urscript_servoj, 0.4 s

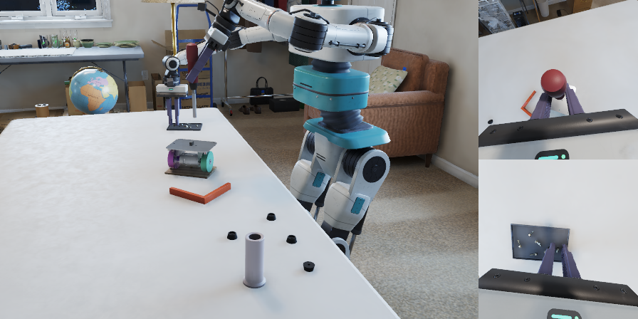R joints 68 63 -86 63 88 -72 117, 483 -528 23, 0 1 -100, 89 -46 0, 17. L joints 96 22 -80 99 67 -85 62, 563 15 318, 55 -15 -82, -26 -97 0, 30. Torso joints 370. Base. Camera 981 1400 572, -36 -87 -34, -92 39 0
servoj([1.1902, 1.1057, -1.5032, 1.1063, 1.5431, -1.2512, 2.0439]) # right
rq_move(221) # right
servoj([1.6740, 0.3765, -1.3878, 1.7242, 1.1695, -1.4895, 1.0779]) # left
rq_move(195) # left
set_torso([0.370])
set_base([0.000, 0.000, 0.0000])

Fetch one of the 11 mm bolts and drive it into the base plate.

servoj([1.2002, 1.1393, -1.5065, 1.0991, 1.5603, -1.2589, 2.0012]) # right
rq_move(230) # right
servoj([1.6744, 0.3774, -1.3871, 1.7264, 1.1694, -1.4903, 1.0790]) # left
rq_move(214) # left
set_base([0.000, 0.000, -0.0004])
